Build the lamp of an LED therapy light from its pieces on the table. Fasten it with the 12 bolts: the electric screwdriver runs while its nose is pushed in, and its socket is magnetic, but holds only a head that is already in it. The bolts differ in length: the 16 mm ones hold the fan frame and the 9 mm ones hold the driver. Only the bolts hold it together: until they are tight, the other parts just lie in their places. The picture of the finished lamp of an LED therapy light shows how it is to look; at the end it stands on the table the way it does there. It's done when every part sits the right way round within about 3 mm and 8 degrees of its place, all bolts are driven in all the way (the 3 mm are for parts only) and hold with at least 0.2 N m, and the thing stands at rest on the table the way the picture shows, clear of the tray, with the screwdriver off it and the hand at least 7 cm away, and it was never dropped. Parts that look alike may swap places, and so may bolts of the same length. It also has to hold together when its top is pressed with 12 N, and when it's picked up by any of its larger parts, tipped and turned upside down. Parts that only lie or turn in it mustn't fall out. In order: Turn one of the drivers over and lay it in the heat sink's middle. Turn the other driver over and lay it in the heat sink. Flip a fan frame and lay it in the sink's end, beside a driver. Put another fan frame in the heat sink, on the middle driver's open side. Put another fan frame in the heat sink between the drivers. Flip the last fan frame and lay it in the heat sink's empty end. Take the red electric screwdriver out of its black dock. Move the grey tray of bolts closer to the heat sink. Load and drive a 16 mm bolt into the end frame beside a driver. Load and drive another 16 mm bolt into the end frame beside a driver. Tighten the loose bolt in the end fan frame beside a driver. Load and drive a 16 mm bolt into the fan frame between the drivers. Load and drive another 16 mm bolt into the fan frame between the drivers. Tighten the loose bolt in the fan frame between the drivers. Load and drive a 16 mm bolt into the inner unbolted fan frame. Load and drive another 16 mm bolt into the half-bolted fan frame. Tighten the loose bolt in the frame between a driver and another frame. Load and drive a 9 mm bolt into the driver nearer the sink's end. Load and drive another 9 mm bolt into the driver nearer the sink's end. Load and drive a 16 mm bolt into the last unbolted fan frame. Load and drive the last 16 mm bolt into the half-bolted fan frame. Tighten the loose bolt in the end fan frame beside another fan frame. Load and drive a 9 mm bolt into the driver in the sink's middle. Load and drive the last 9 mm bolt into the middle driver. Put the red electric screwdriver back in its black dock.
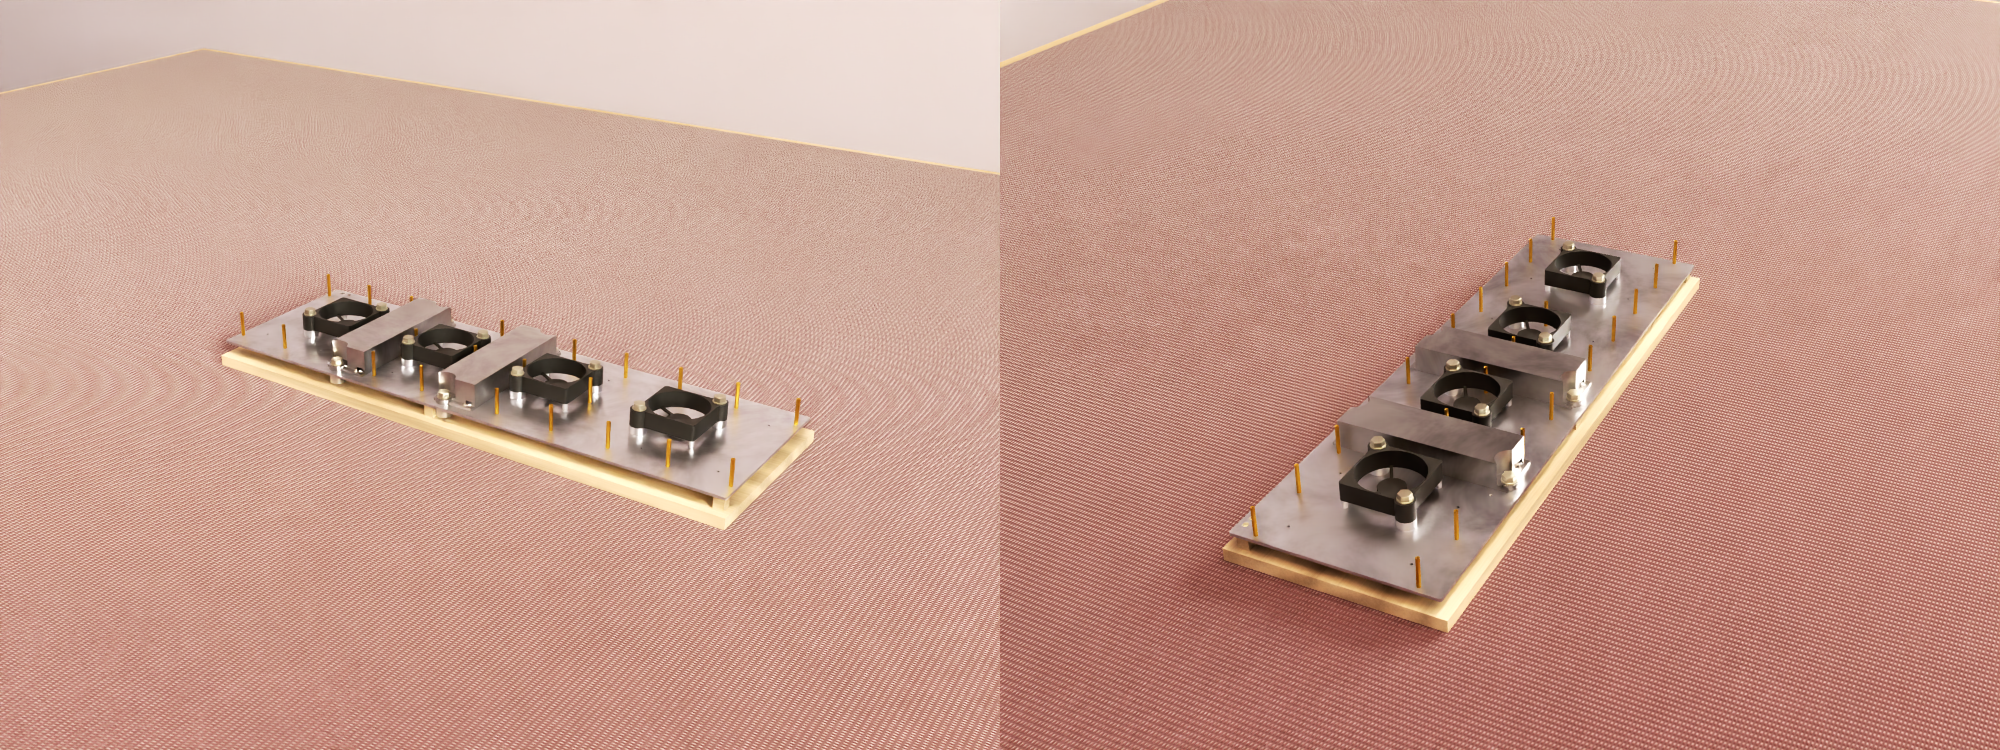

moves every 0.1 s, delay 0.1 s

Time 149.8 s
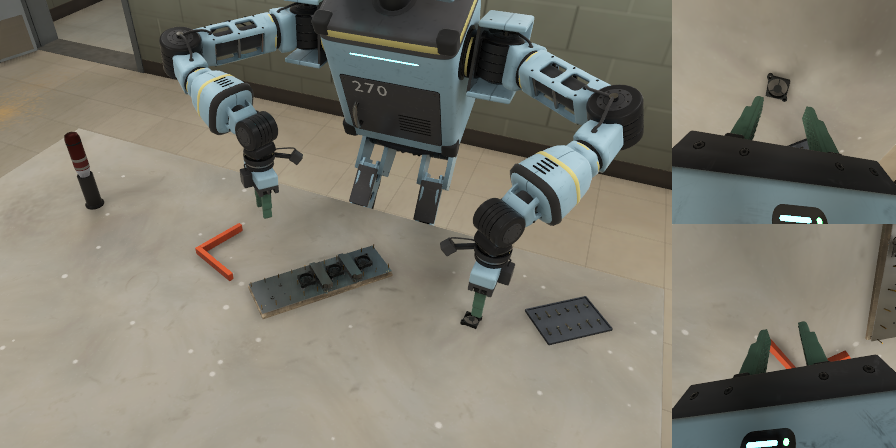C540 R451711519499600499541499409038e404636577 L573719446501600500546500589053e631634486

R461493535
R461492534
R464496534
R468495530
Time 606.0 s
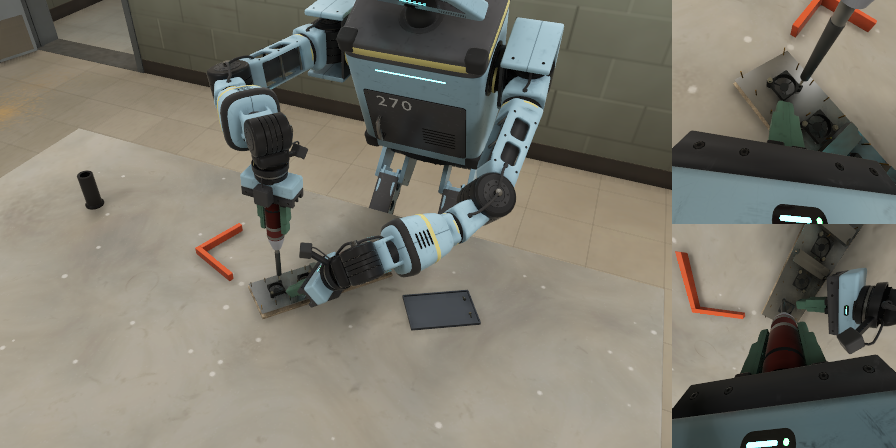C540 R468686468499600500591501460036e440642540 L473725462432567529541501591000e576680484

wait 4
R501499500
hold
R500501500
R499503500
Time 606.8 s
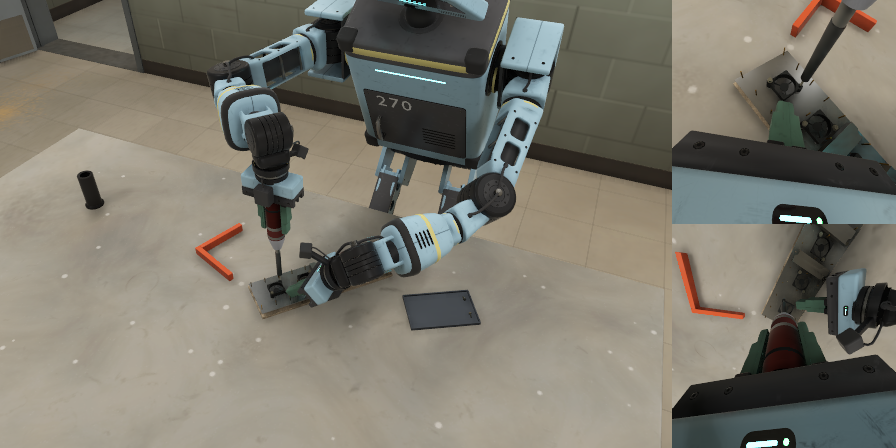C540 R468686469499600499591501460036e440642540 L473725462432567529541501591000e576680484

R499504500
R500504500
R500503500
R500503499
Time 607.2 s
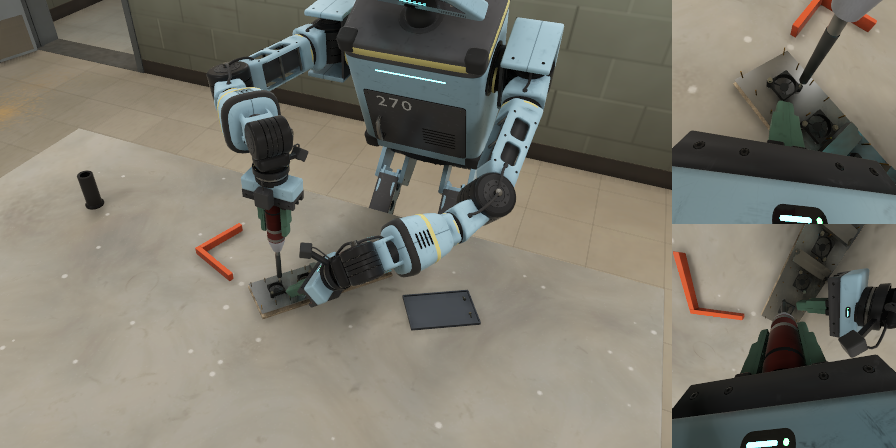C540 R468688469499600499591501460036e440643540 L473725462432567530541501591000e576680484

R500503499
R500504499
R500503500
R500501500
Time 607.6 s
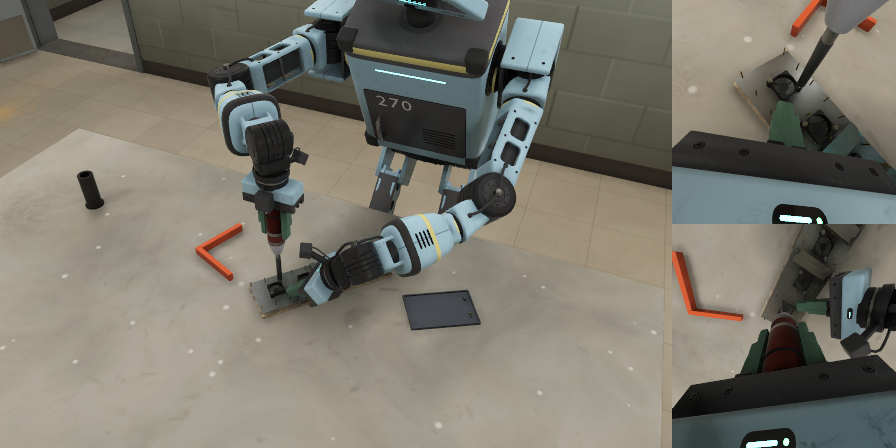C540 R468689468499600500591501460036e440644540 L473725462432567529541501591000e576680484

hold
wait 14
R500502500
R500503500
hold
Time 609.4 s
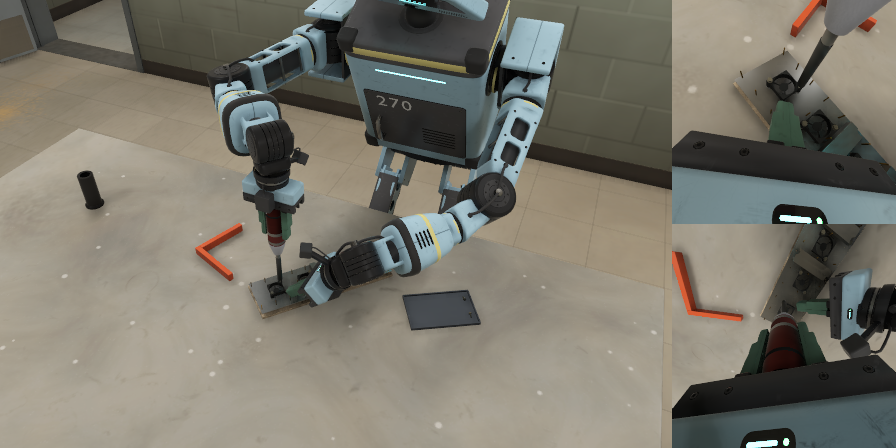C540 R468690469498600499591501460036e440644540 L473725462432567529541501591000e576680484

R499503499
hold
R500504500
hold
hold
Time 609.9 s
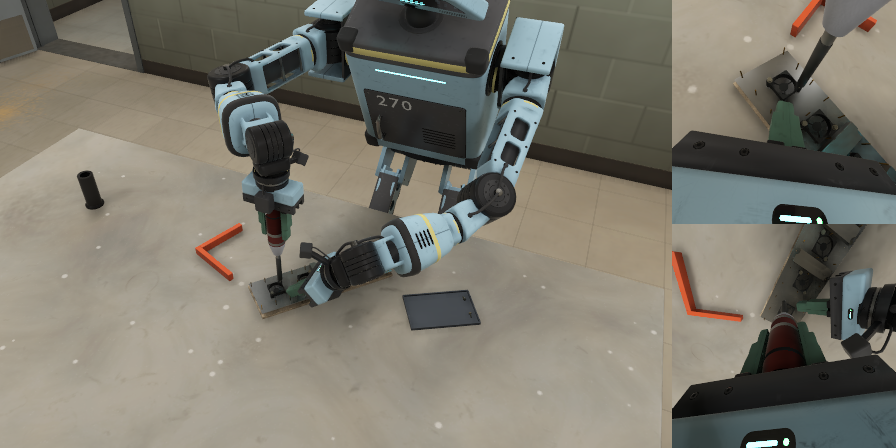C540 R468690469498600499591501460036e440644540 L473725462432567529541501591000e576680484

hold
R499504499
hold
hold
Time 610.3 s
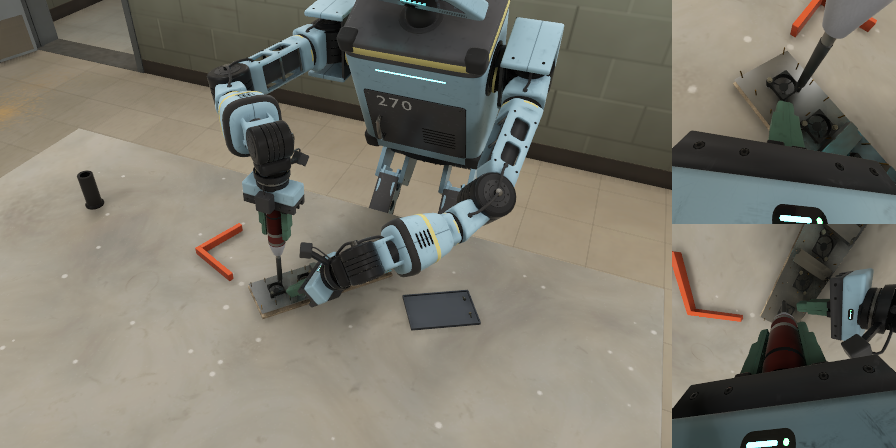C540 R468690468499600499591501460036e440644540 L473725462432567529541501591000e576680484

hold
R500504500
hold
hold
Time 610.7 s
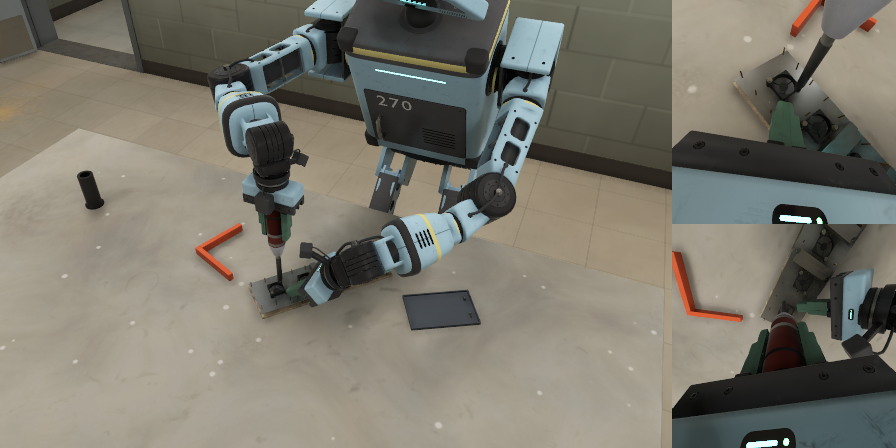C540 R468690469498600499591501460036e440644540 L473725462432567529541501591000e576680484

hold
R499504499
hold
R500504500
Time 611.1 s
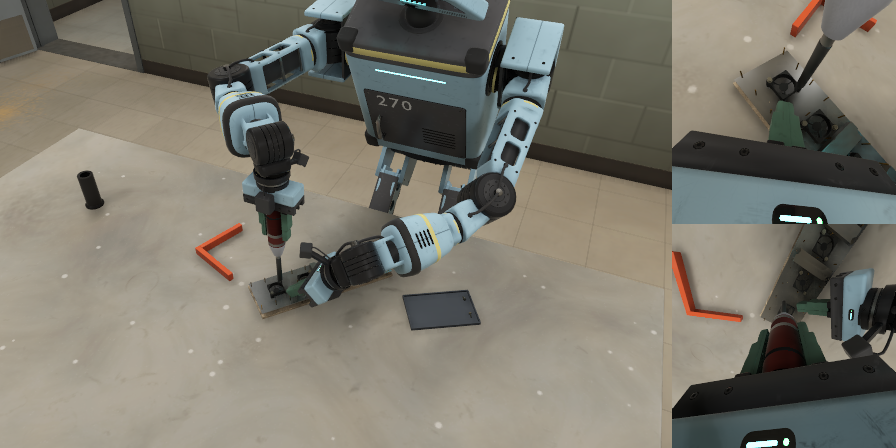C540 R468690468499600499591501460036e440644540 L473725462432567529541501591000e576680484

R500504500
hold
hold
hold
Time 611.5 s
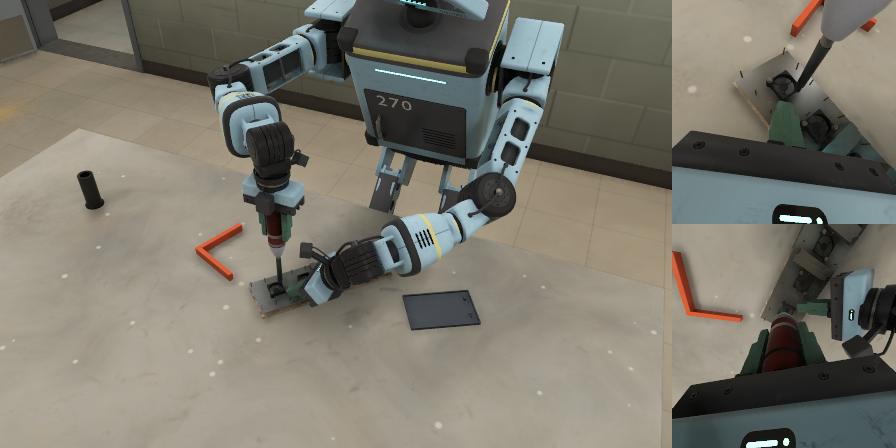C540 R468691469499600499591501460036e440645540 L473725462432567529541501591000e576680484

hold
hold
hold
hold
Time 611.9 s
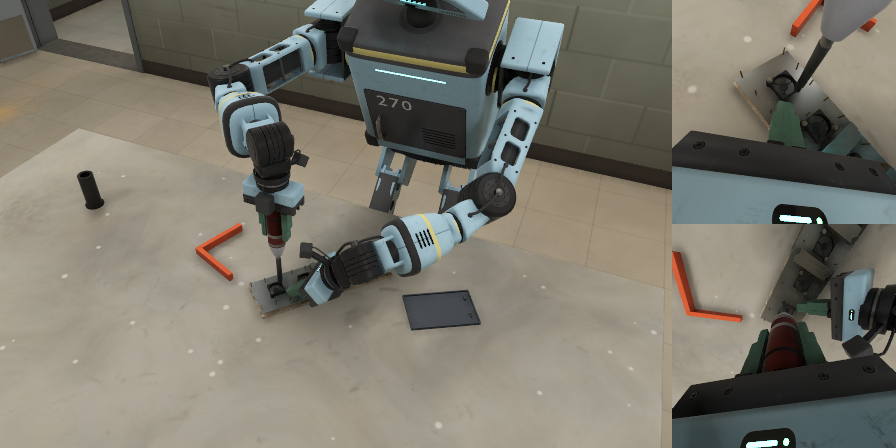C540 R468691469499600499591501460036e440645540 L473725462432567529541501591000e576680484

hold
hold
hold
hold
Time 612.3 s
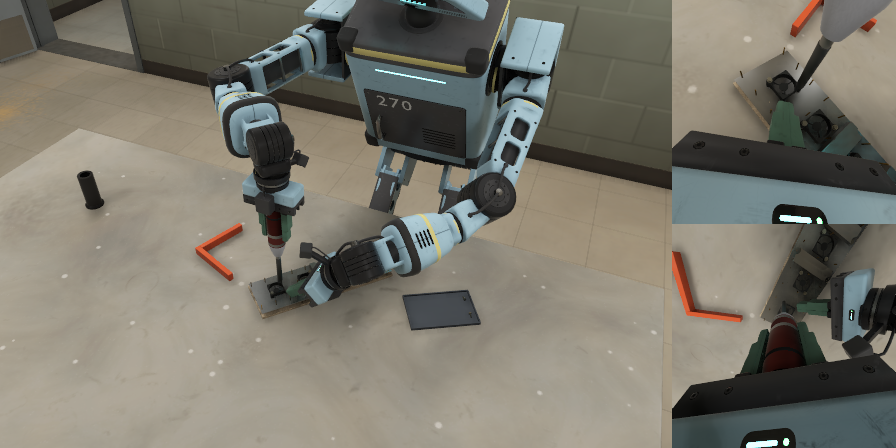C540 R468691469499600499591501460036e440645540 L473725462432567529541501591000e576680484

hold
hold
hold
hold
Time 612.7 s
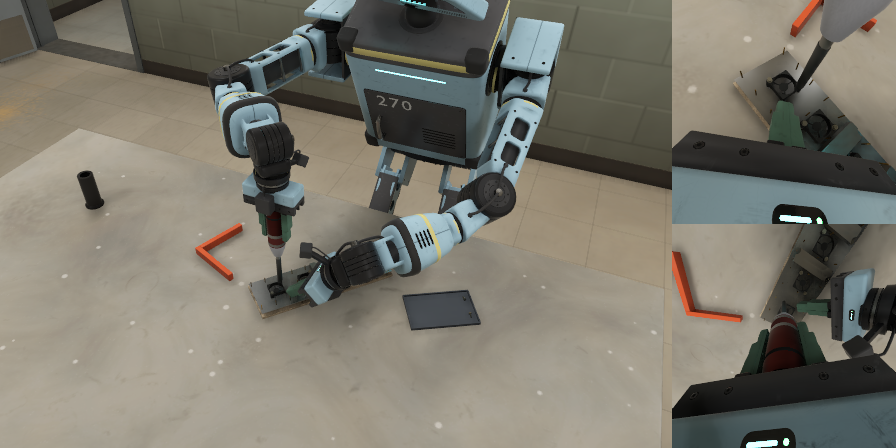C540 R468691469499600499591501460036e440645540 L473725462432567529541501591000e576680484

hold
hold
hold
R500504499
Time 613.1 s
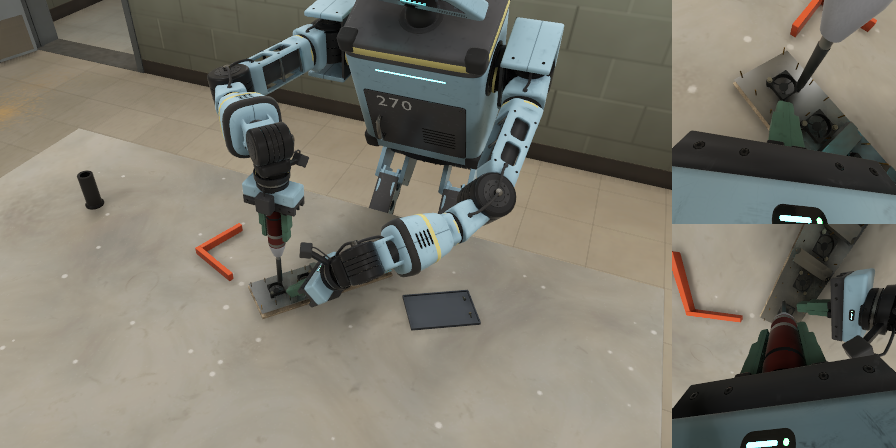C540 R468691469499600499591501460036e440645540 L473725462432567529541501591000e576680484

hold
R500504500
R499504500
R499505500
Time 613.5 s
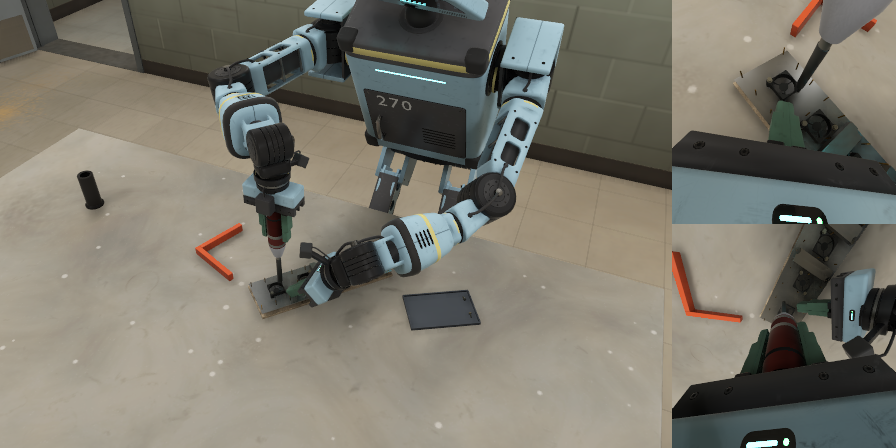C540 R468691469498600499591501460036e440645540 L473725462432567529541501591000e576680484

hold
R500504499
hold
hold
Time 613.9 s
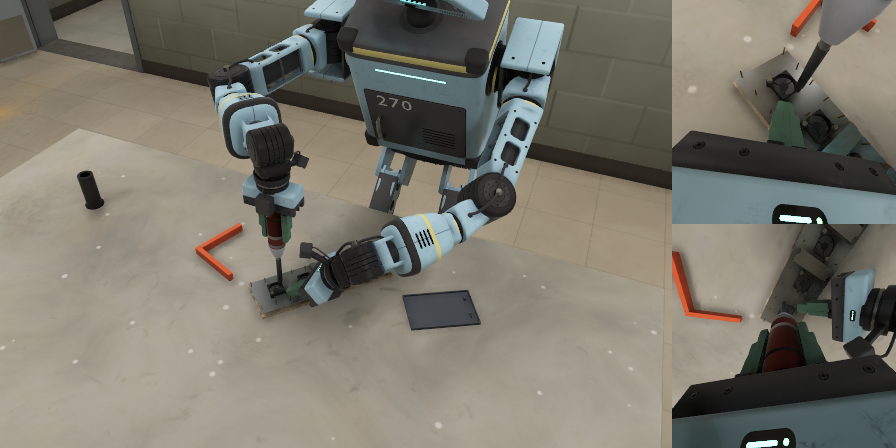C540 R468691468499600499591501460036e440645540 L473725462432567529541501591000e576680484

hold
hold
hold
hold
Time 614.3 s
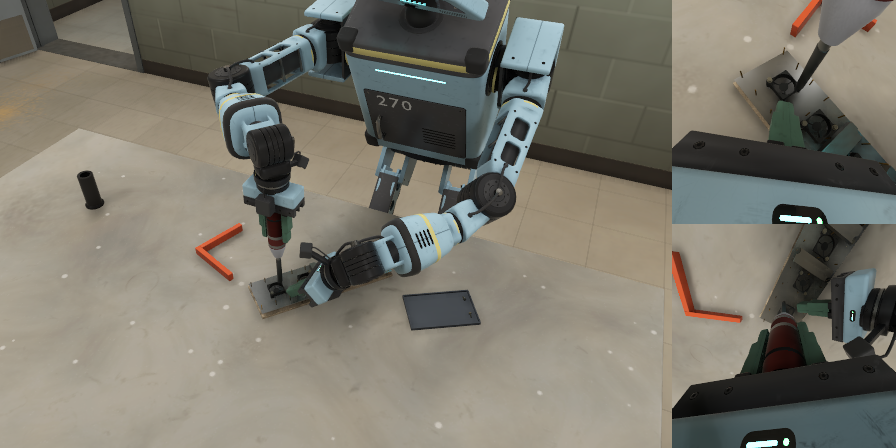C540 R468691468498600499591501460036e440645540 L473725462432567529541501591000e576680484

R499504500
R499505500
hold
R500504499
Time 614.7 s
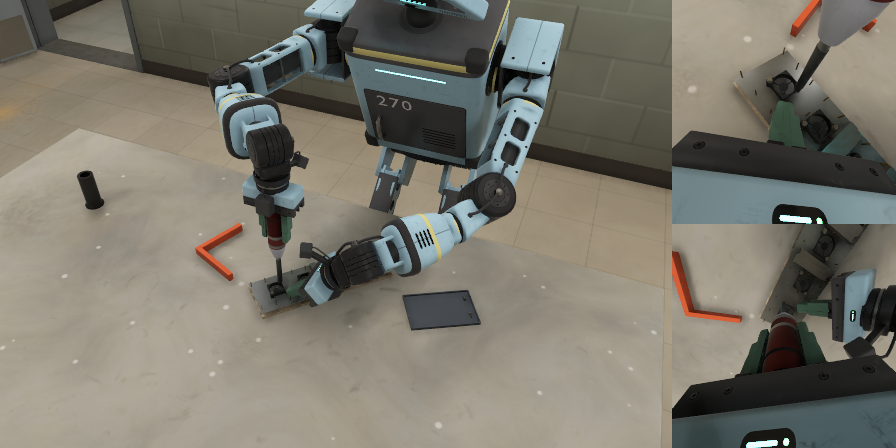C540 R468692469499600499591501460036e440645540 L473725462432567529541501591000e576680484

hold
hold
R500505500
hold
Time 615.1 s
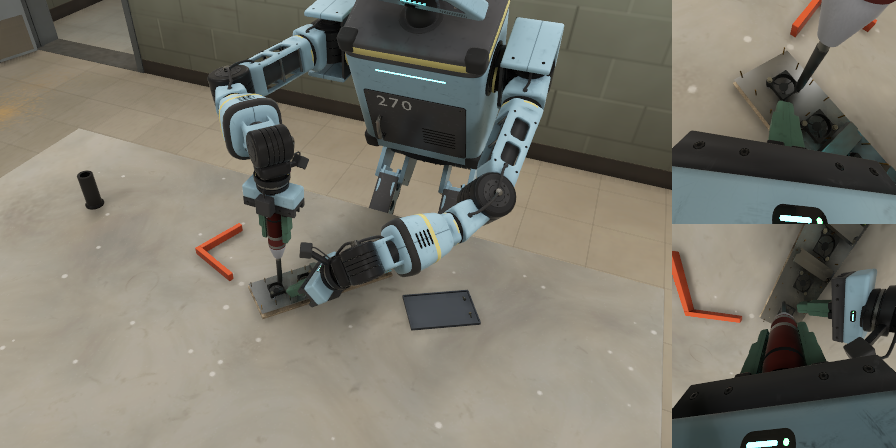C540 R468692468498600499592501460036e440645540 L473725462432567529541501591000e576680484

hold
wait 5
R500504499
R500499499
R500493499
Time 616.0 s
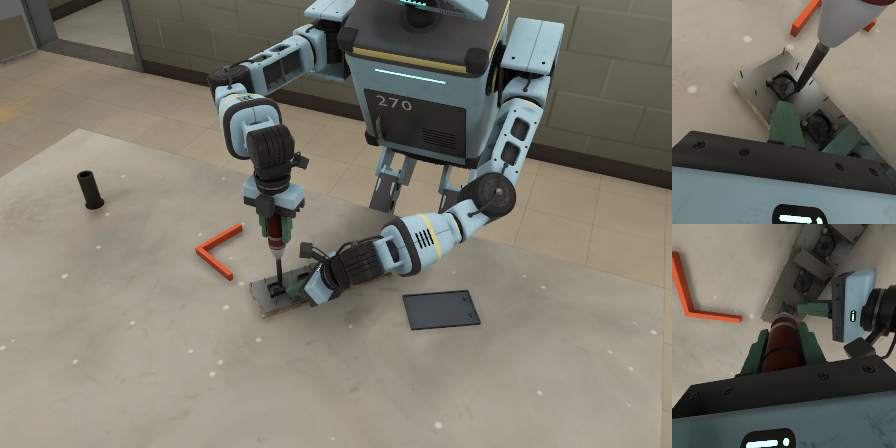C540 R468691468498600499591501460036e440645540 L473725462432567529541501591000e577680484

R500491500
R500490500
R499489496
R496491490
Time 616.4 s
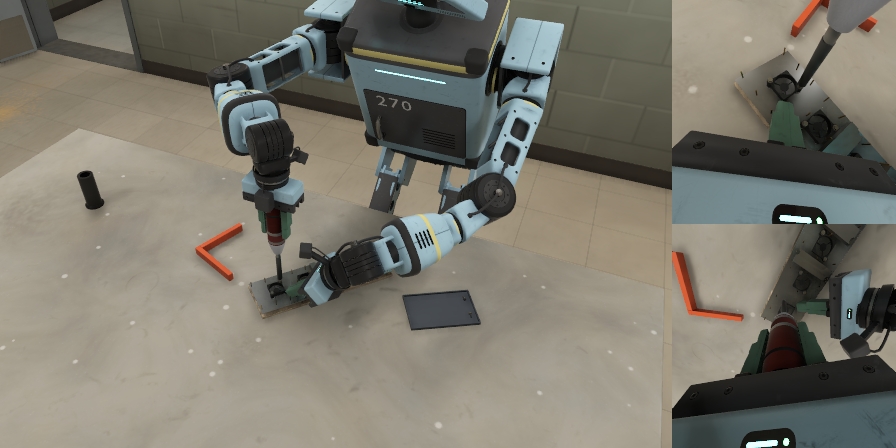C540 R468688468499600500591501460036e441643539 L473725462432567529541501591000e576680484

R494494484
R492498480
R493501482
R495502488
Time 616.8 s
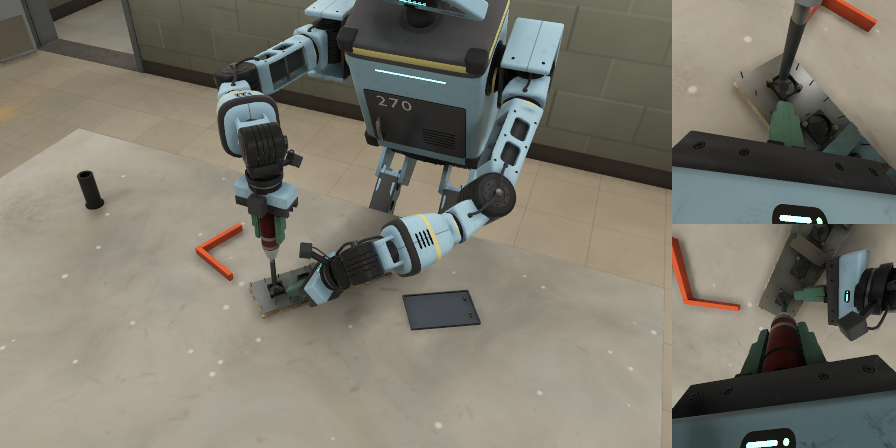C540 R465687461499600500591501460036e447641535 L473725462432567530541501591000e576680484

R498501494
R499500498
hold
hold
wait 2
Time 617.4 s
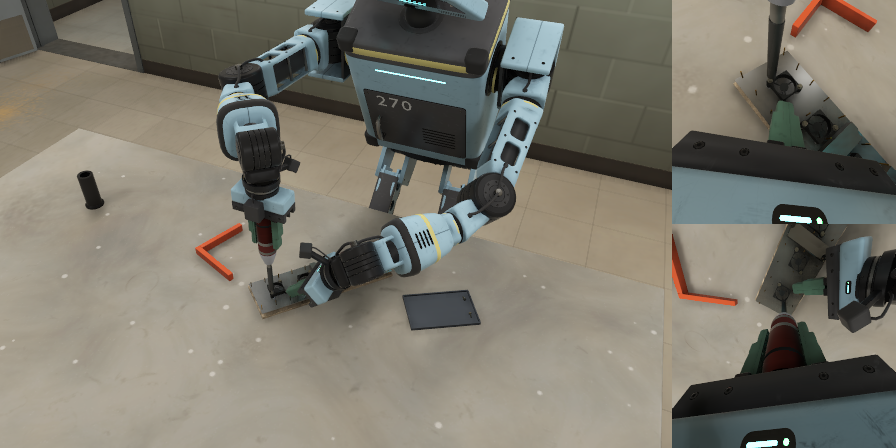C540 R464688459499600500591501460036e448641534 L473725462432567529541501591000e576680484

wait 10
R500500499
R499503499
R499505500
R500505500
R500505499
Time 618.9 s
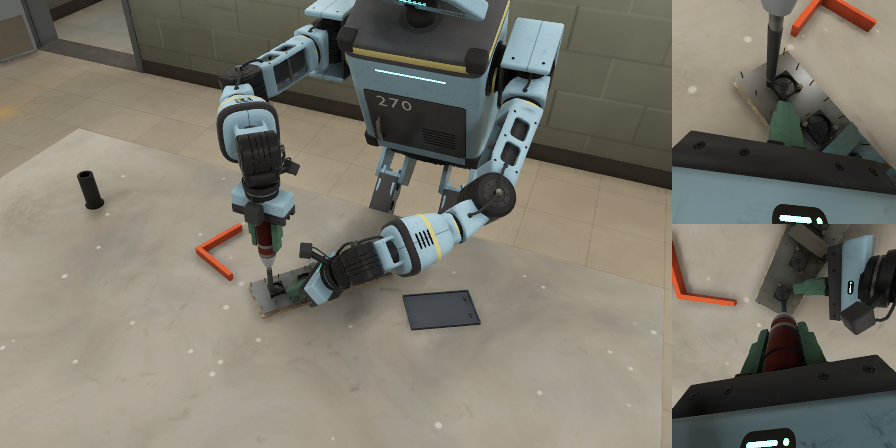C540 R464690459499600500591501460036e448642534 L473725462432567530541501591000e576680484

R500506499
R500507500
hold
R499505499
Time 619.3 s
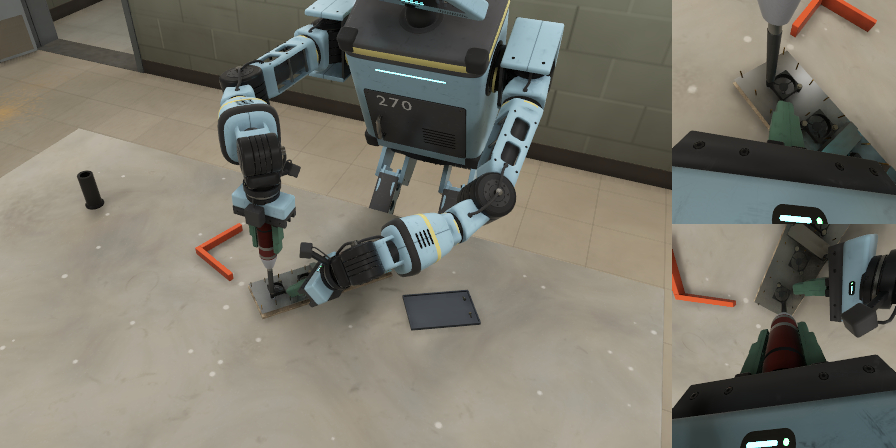C540 R464690459499600500592501460036e448643534 L473725462432567529541501591000e576680484

hold
hold
R500505500
hold
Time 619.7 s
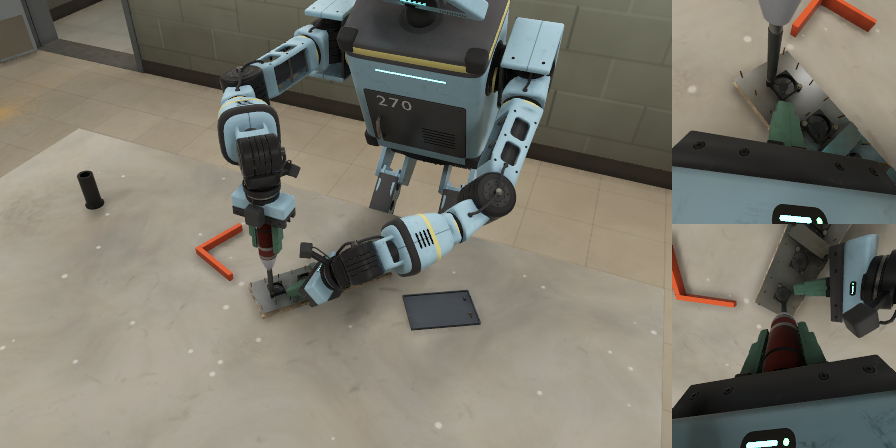C540 R464690459499600500592501460036e448643534 L473725462432567529541501591000e576680484

hold
R497506500
R499506500
hold
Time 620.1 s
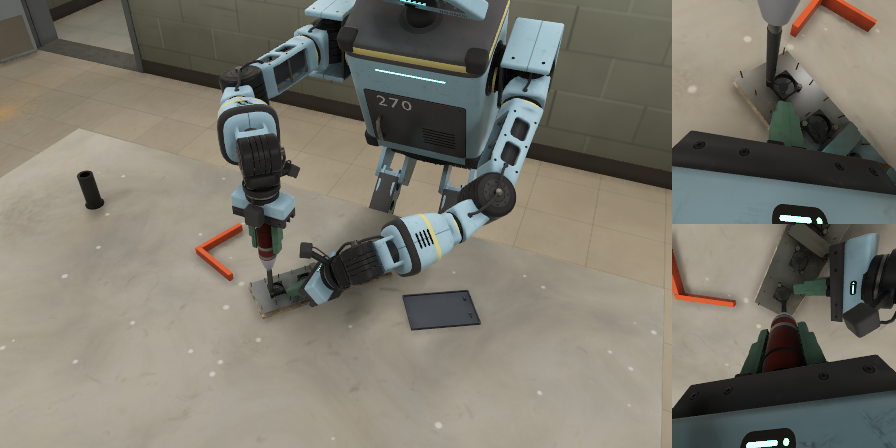C540 R464691459499600500592501460036e448643534 L473725462432567529541501591000e576680484

hold
hold
hold
R500506500
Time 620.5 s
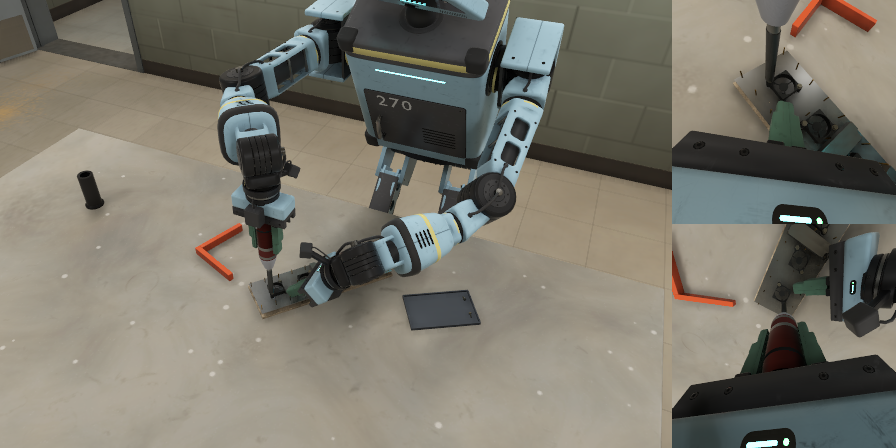C540 R464691459498600500591502460036e448643534 L473725462432567529541501591000e576680484

hold
hold
hold
hold
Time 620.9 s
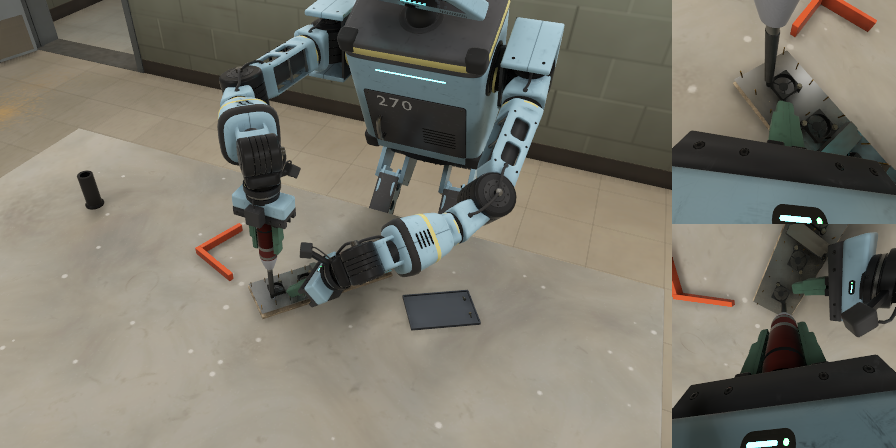C540 R464691459498600500591501460036e448643534 L473725462432567529541501591000e576680484

hold
hold
hold
hold
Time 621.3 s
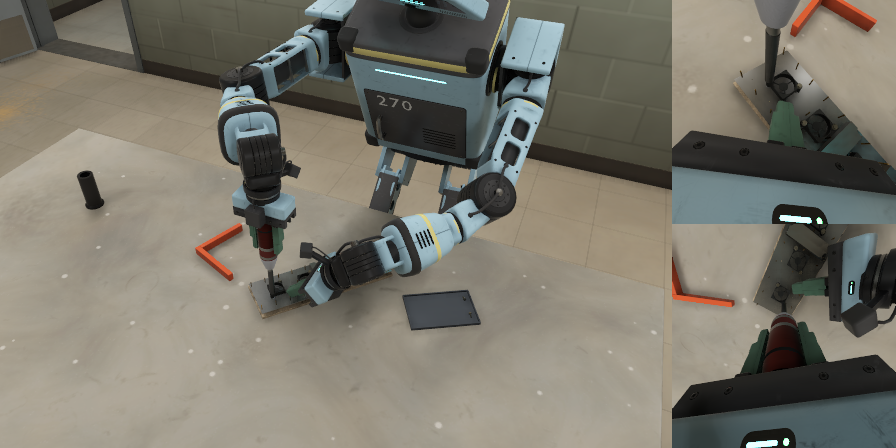C540 R464691459498600499591501460036e448643534 L473725462432567529541501591000e576680484

hold
hold
hold
hold
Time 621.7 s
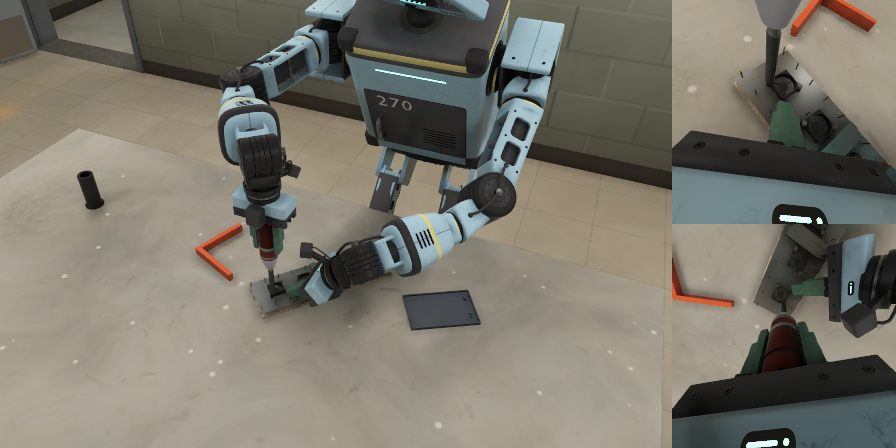C540 R464691459499600499591501460036e448643534 L473725462432567529541501591000e576680484

hold
hold
hold
hold
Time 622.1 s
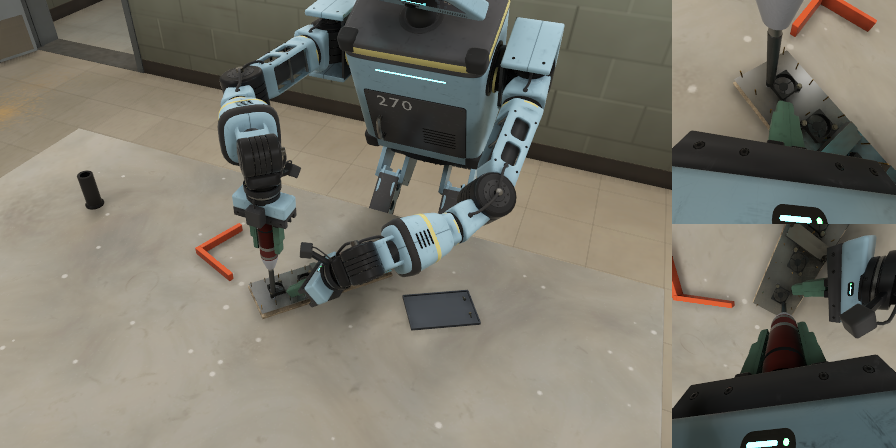C540 R464691459499600499591501460036e448643534 L473725462432567529541501591000e577680484

hold
hold
hold
hold
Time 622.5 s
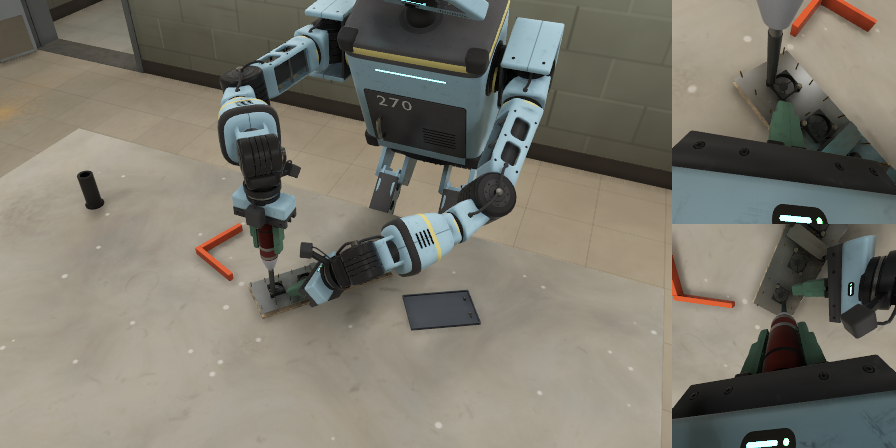C540 R464691459499600499592500460036e448643534 L473725462432567529541501591000e577680484

hold
hold
R499505498
R498502499
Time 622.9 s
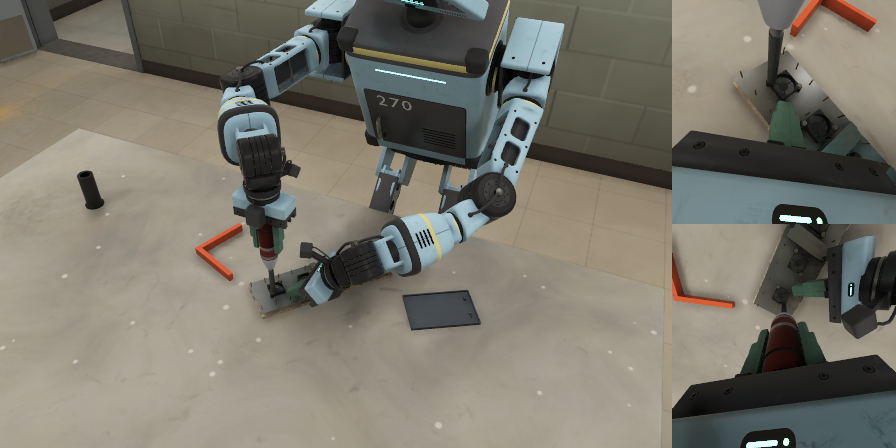C540 R464691459499600499592500460036e448643534 L473725462432567529541501591000e576680484

R498500501
R500499501
R500496500
R500494500
